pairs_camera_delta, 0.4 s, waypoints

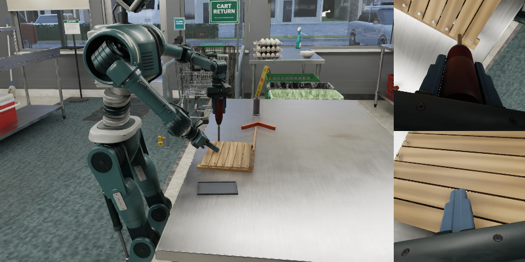R 87 82 1636, 77 53 36, 22 31 -92, 0. L 105 -95 1716, 2 94 33, -100 5 -8, 37. Base. Camera 631, -2 -95 -32

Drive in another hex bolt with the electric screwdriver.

R: position x=+0 y=+6 z=+0 rotation rx=-0.6 ry=-0.1 rz=+0.9 | L: position x=+0 y=+8 z=+3 rotation rx=-0.3 ry=+0.1 rz=-0.2 grip=-37 | base forward=+0 left=+0 turn_left=+0.0
